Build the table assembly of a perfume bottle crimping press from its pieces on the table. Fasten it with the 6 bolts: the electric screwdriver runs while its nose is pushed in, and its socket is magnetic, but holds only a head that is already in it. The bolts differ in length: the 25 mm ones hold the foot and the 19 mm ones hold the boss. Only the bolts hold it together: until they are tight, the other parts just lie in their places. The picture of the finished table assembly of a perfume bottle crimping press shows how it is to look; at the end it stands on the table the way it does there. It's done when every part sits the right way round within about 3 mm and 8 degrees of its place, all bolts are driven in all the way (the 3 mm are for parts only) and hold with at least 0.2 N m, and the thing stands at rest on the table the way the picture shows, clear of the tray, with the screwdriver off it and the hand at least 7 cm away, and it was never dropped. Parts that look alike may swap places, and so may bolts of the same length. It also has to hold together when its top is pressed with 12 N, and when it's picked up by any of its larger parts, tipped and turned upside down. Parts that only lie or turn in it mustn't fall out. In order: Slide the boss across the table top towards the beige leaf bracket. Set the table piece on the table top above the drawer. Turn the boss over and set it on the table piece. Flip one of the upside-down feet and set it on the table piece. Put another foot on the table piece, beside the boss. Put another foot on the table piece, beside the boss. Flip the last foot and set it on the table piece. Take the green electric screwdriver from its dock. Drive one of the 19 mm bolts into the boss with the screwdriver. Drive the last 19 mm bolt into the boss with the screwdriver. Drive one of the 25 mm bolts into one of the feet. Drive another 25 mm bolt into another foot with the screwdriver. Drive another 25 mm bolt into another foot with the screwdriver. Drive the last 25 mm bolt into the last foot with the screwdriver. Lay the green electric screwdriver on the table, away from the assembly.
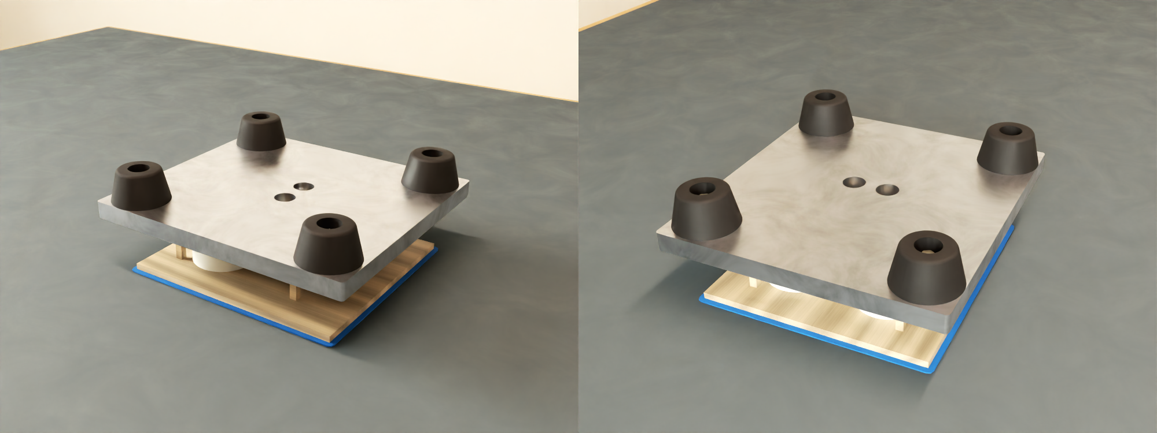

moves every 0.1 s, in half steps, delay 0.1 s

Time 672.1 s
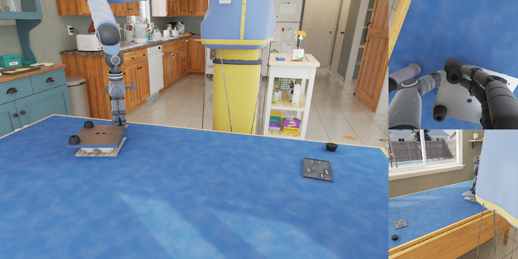C522 R417608541499600500525500403030t500474676i515526678m485526678e378472629

R507512505
hold
hold
hold
R504496501
hold
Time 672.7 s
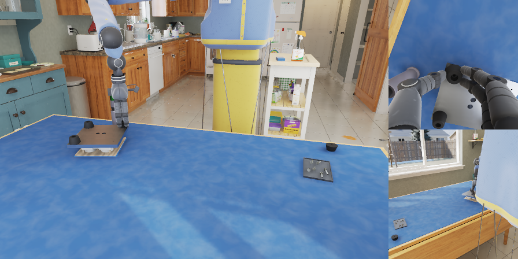C522 R418610542499600500525500403029t500474676i515526678m485526678e378474629

hold
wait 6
R502498501
R499498502
R499500502
R499500502
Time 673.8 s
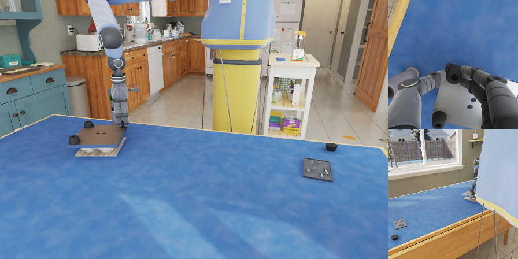C522 R418611542499600500525500403029t500474676i515526678m485526678e378474629

R500498500
R500500500t500506499m500495499
R500500500t500502499i500498499m500498499
Rt500499500i500501500m500501500
Rt500498500i500502500m500502500
Rt500495500i500505500m500505500
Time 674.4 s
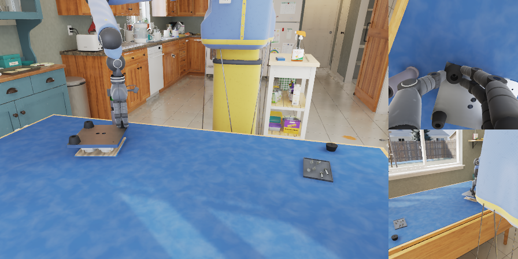C522 R417611541499600500525500403030t500473676i515526678m485526677e378474629

Rt500490500i500510500m500510500
Rt500491500i500509500
Rm500507501
Rt500497500
hold
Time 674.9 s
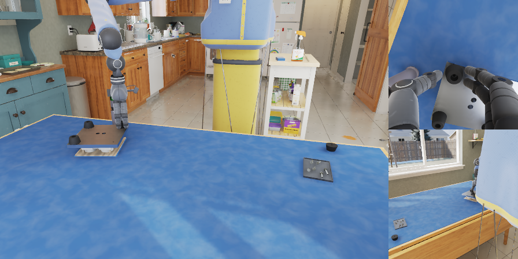C522 R417611541499600500525500403051t500463676i515536678m485536678e378474629

Ri500501500
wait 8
R502486501t500498500i500502500m500502500e499492497
R502468501
R503450502t500495500i500505500m500505500
R506436502
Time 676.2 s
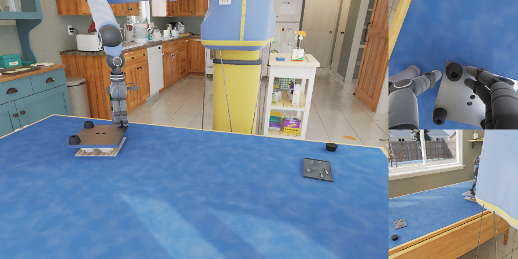C522 R417607541499600500525500403054t500461676i515538678m485538678e378472630

R505448503
R503472502
hold
hold
hold
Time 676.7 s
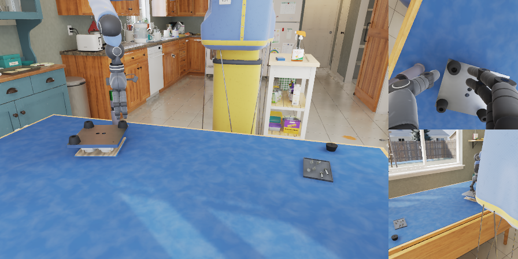C522 R417599542499600500525500403061t500458676i515541678m485541678e377468631

R502496501
hold
hold
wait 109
B500502500
B500507500
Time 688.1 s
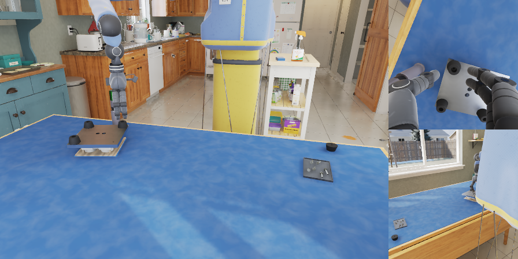C522 R418599541499600500525500403061t500458676i515541678m485541678e377468631

B500515500
B501524500
B501533500
B500541499
B500548499
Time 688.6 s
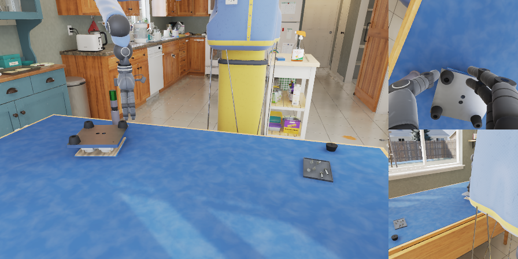C522 R432599538499600500525500403061t500458676i515541678m485541678e391468627

B501554500
B501560500
B501564499
B501567499
B501570500
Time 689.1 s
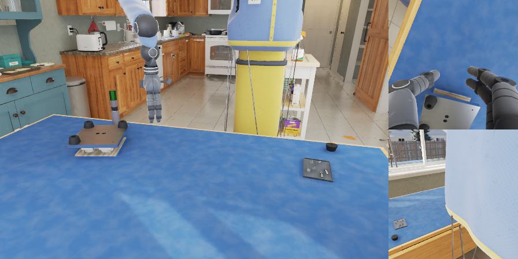C522 R462599529499600500525500403061t500458676i515541678m485541678e422468619

B501571500
B501571499
B502570499
B502567500
B501563500
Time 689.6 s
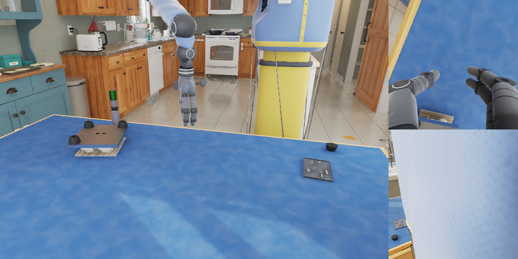C522 R498599519499600500524500403061t500458676i515541678m485541678e458468609

B501559500
B501554499
B500548499
B500540500
B501532500
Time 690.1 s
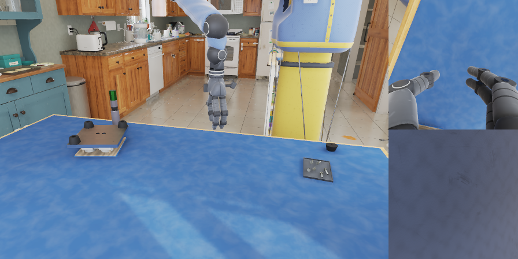C522 R525599512499600500524500403061t500458676i515541678m485541678e484468603

B501524500
B500515500
hold
hold
hold
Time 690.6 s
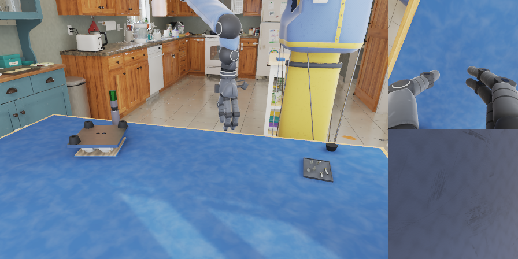C522 R531599510499600500524500403061t500458676i515541678m485541678e491468601

hold
hold
hold
hold
hold
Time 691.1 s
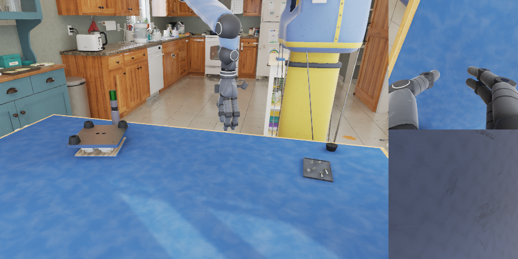C522 R531599510499600500524500403061t500458676i515541678m485541678e491468600

hold
hold
hold
hold
hold
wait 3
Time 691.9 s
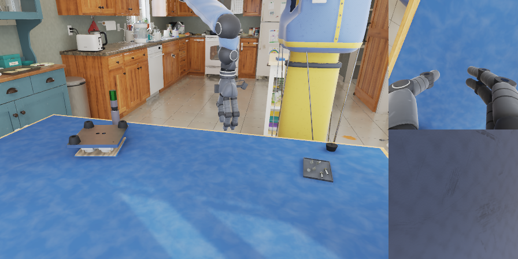C522 R531599510499600500524500403061t500458676i515541678m485541678e491468600

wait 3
R506496502
R528498502499500502500
R555498501499498504500
R581500502498496506500
R597502504497496508500e525508454
R603504505497496508500
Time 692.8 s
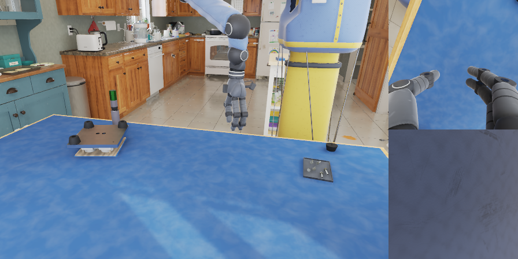C522 R544599511496600499526500403061t500458676i515541678m485541678e495469593

R605502502497496508500
R603504505498496506500e540512438
R599506505498496506500
R599504505497496508500e551510433
R603504505499496509500e563488419
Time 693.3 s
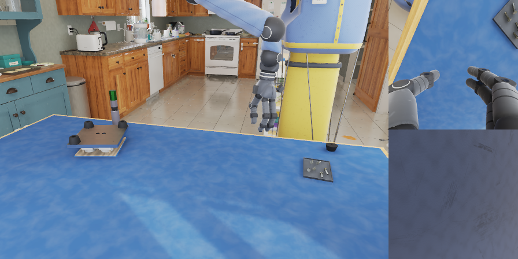C522 R570601511489599496529499404061t500458676i515541678m485541678e506472576

R604502504497496508500e571480415
R603502505497496508500e571492422
R602500507498496506500e581482417
R601500504498496506500e590478416
R601502504497496508500
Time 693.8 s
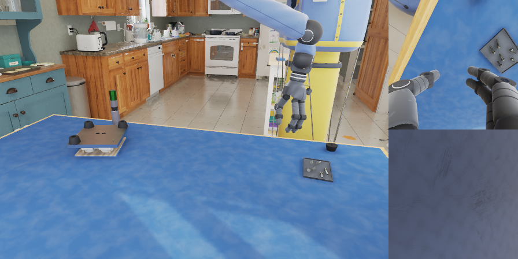C522 R598603512483598493533499406061t500458676i515541678m485541678e528467553

R600500503497496508500
R601502504500496507500e595514437
R601504502499496509500
R601504502497496508500
R600506503497496508500e605514451
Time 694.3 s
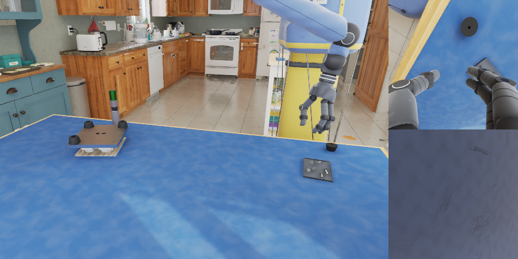C522 R624604513476597490536500407061t500458676i515541678m485541678e555470536

R595504503497496508500e618480448
R588504502497496508500e619474454
R563518504e586488470
R531530504499498502500e553490483
R508524503
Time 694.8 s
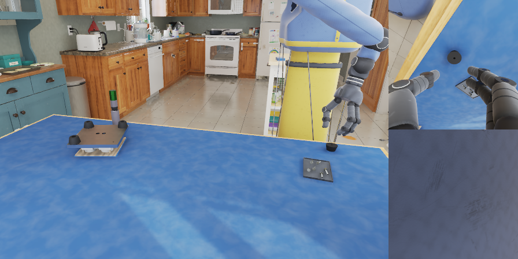C522 R645608513471595488539500408061t500458676i515541678m485541678e582466525

Re506494499
hold
hold
hold
hold
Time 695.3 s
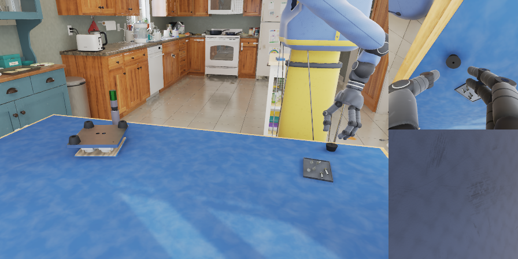C522 R645610513471595487539500408061t500458676i515541678m485541678e583465525

hold
hold
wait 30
R502502501
R501520503501500498500
R499540504
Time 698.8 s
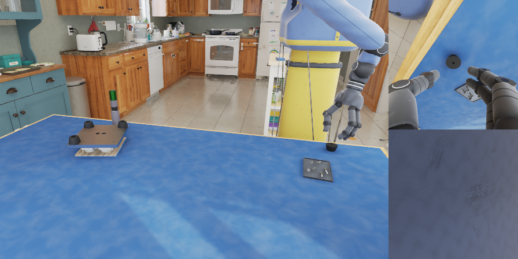C522 R645612513472595488539500408061t500458676i515541678m485541678e583467525

R498552503502500497500
R500550500
R502544501499500497500e494532505
R502534501499500497500
R501518503
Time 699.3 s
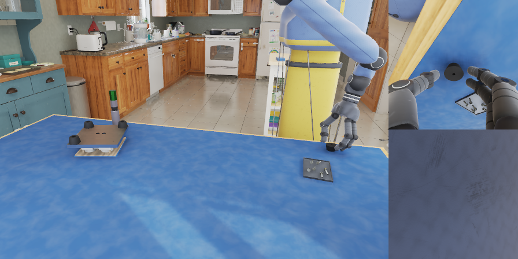C522 R645625513474596489539500408061t500458676i515541678m485541678e582476527

R501506503
hold
Rt500504501i500496501m500496500
Rt500511501i500489501m500488500
Rt500512500i500488500m500488500
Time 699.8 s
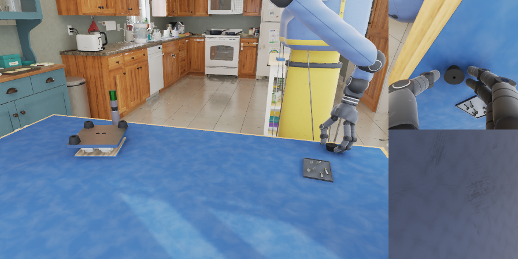C522 R645626513474596489539500408055t500461677i515540678m485538678e581477527

Rt500513500i500487500m500488500
Rt500508500i500487500m500489500
Rt500501500i500488500m500499500
Rt500511496i500492497m500491497
Rt500523490i500485494m500482493
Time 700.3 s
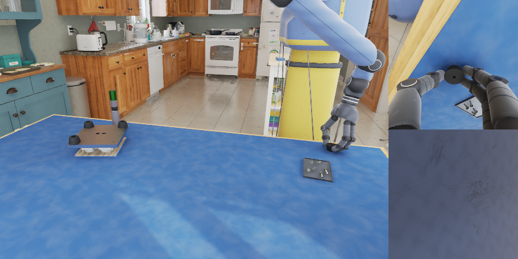C522 R645625513475596489539499408036t500470677i515528679m485529679e581477527

Rt500532485i500480491m500475490
Rt500530487i500480493
Rt500530488i500478493m500474491
Rt500529488
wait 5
R502488501
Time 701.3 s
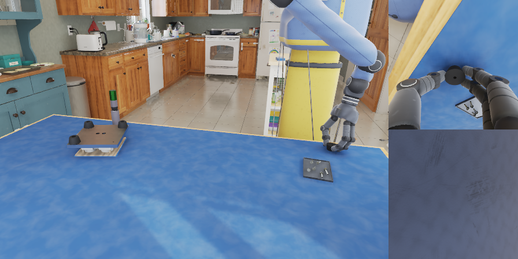C522 R645626514474596489539500408032t500474675i515528677m485527678e581477527

R503468502
R504452501e492466497
R505444503
R505452503
hold
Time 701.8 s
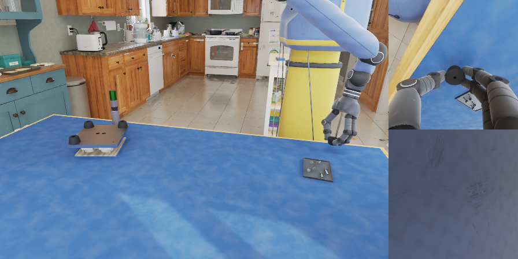C522 R645616514474596489539500408032t500474675i515528677m485527678e580469526

R502494501
Rm500474490
hold
R502498501
hold
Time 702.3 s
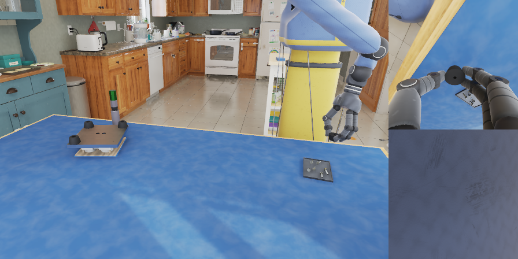C522 R645614514474596489539500408032t500474675i515528677m485527678e580469526

hold
B500499500
B500495500
B500489500
B499482500
B499475500
B499469500
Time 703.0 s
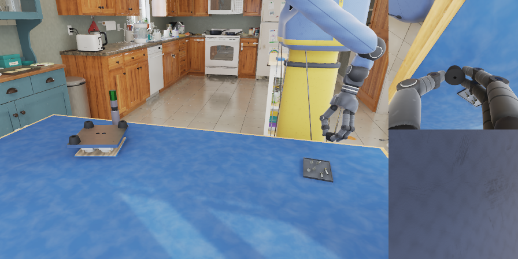C522 R640615515474596489539500408032t500474675i515528677m485527678e572469529

B499463500
B499458500
B499453500
B499449500
B499445500
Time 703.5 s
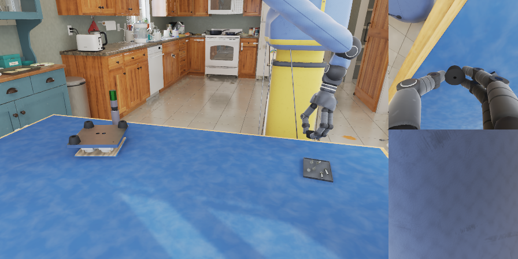C522 R618614522474596489539500408032t500474675i515528677m485527678e550469535

B498443500
B498441500
Rm500473490 B498439500
B498438500
B499439500
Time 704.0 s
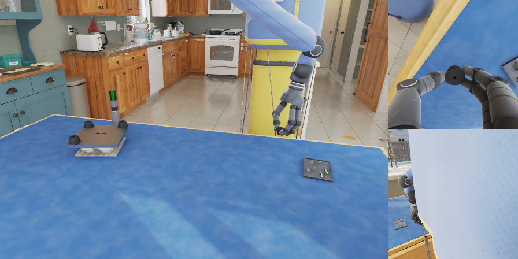C522 R588614531474596489539500408032t500474675i515528677m485527678e519469544

B499441500
B498443500
B498445500
B499448500
B499453500
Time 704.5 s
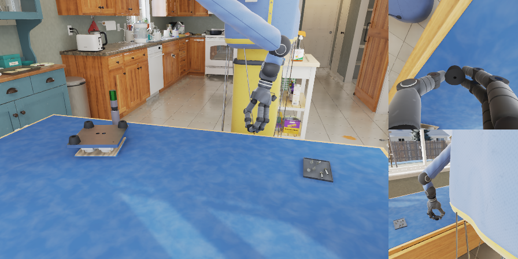C522 R558614540474596489539500408032t500474675i515528677m485527678e490469553

B499457500
B499462499
B499469500
B499475500
B499481500
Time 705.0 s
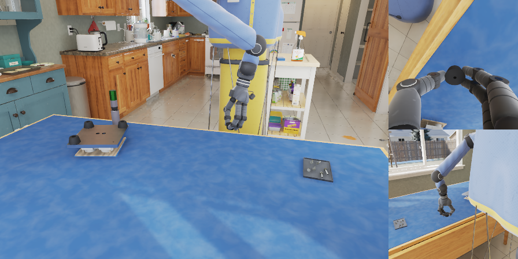C522 R538614545474596489539500408032t500474675i515528677m485527678e472469558

B500488500
Rt500528489 B500495500
hold
hold
hold
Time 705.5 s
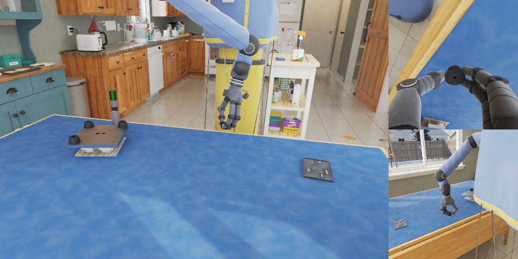C522 R535614547474596489539500408032t500473675i515528677m485527678e469469559

hold
hold
hold
hold
hold
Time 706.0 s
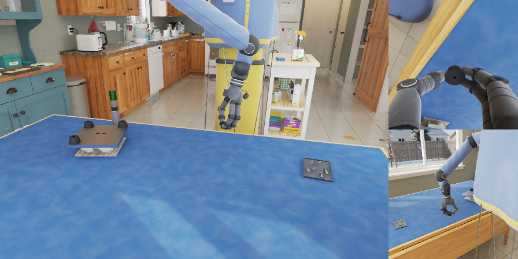C522 R534614547474596489539500408032t500473675i515528677m485527678e469469559

hold
hold
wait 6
Rm500473489
hold
R502494501
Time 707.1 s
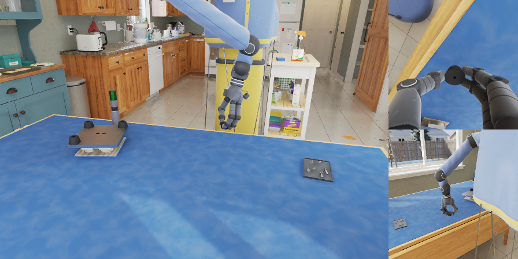C522 R534614547474596489539500408032t500473676i515528677m485527678e469469559

R499474502
R493456500
R468464493502500497500i500479493
R443488485503500492500e421484526
R423508478504500491500
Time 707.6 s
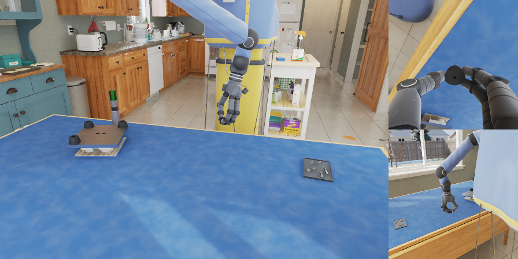C522 R531608546475596490539500408032t500473676i515528677m485527677e464465560

R414518477505500489500
R409524476505500489500e397510548
R409524476504500488500
R411522475504500488500e410508552
R412522476505500489500
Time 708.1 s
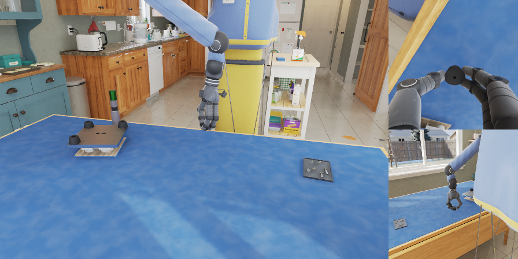C522 R506614539486599494539500408032t500473676i515528677m485527677e434465574

R432530482504500491500
R457538492
R482522495e489514509
hold
hold
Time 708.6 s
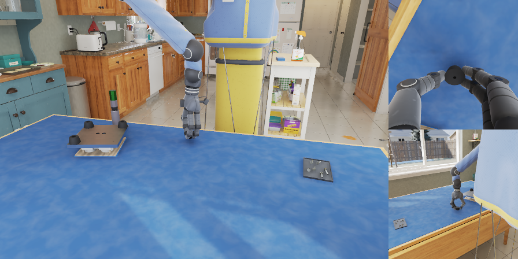C522 R493622535491600497539501408032t500473676i515528677m485527677e426468580

hold
hold
hold
hold
hold
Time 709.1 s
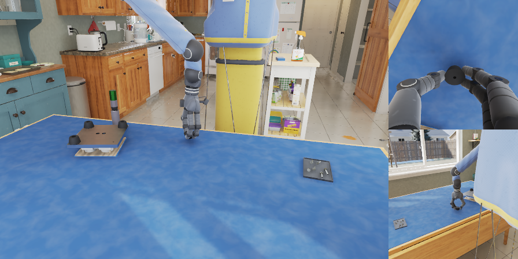C522 R493622535491600496539500408032t500473676i515528677m485527677e426468580

R502498501501500496500
R502498501505500489500
R500500500508502481500
R498504499511502474500
R496506499513500467500
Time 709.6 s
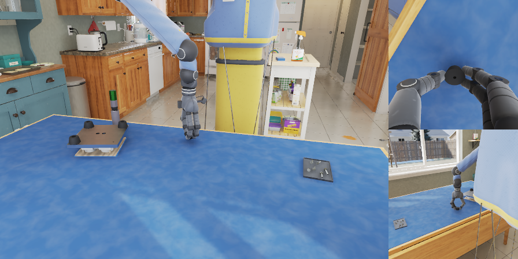C522 R493622535504600502539500408032t500473676i515528677m485527677e420470585

R496502499511498464500
R494500501509498462500e455522544
R494500501508498464500
R497498501506498463500
R497498501506498463500
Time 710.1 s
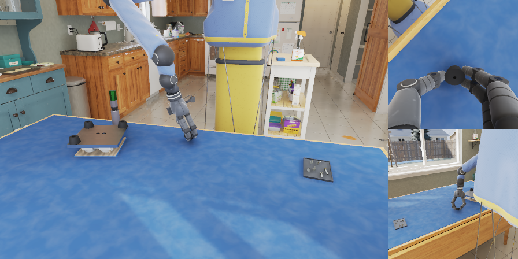C522 R493623535535593511540496409032t500473676i515528677m485527677e409476596

R496500499504498462500
R496500499504500462500
R496504502506498463500
R497504501506496463500
R498504499506496463500
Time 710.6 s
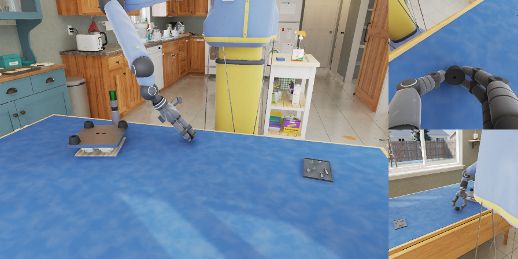C522 R492623535564575517540487409032t500473676i515528677m485527677e405487603

R497506501506496463500
R500508500505494465500
R500508500506494467500
R500508500504496469500
R500506500504496473500
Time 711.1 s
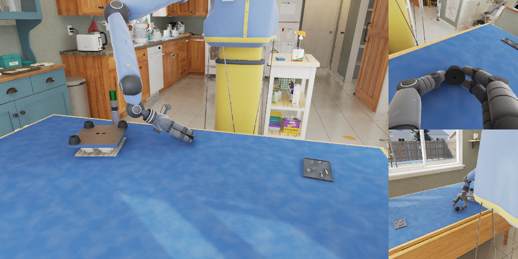C522 R492625534583551524539479410032t500473676i515528677m485527677e411499601

R499506502504496481500
R502508501506496485500
R503510502506498487500t500519493i500486496m500482494
Rt500505499i500497499m500496499
Rt500499500i500501500m500501500
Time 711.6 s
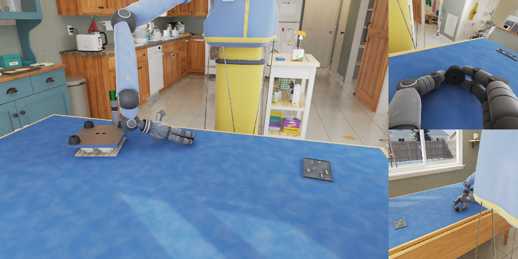C522 R491627534588538528538478410033t500473676i515528677m485527677e418505597

R501498503500500500500t500498500i500502500m500502500
Rt500497500i500503500m500503500
Rt500495500i500504500m500504500
R503498502t500493500i500505500m500505500
Rt500492500i500503500
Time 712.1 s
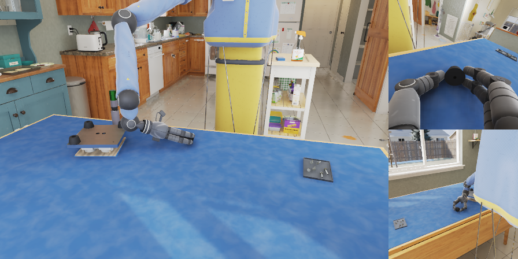C522 R491627534588538528538478410041t500469676i515533678m485533678e418506597

Rt500492501
Rt500492501
R502500504498500503500t500492502
R502496504496502512500t500492502i500501500
R502496504495504521500t500490502i500502500m500502500
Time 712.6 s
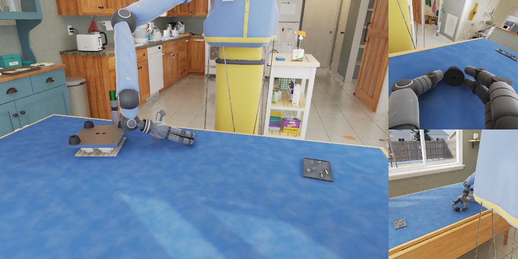C522 R492626534587541527538478410047t500465676i515535678m485535678e416504598

R502494504495504528500t500490502e464462514
R504494505494506533500t500489501i500502500m500502500
R503492507492506536500t500490501
R501492506491506535500t500489501i500502500m500502500
R504492505492504536500
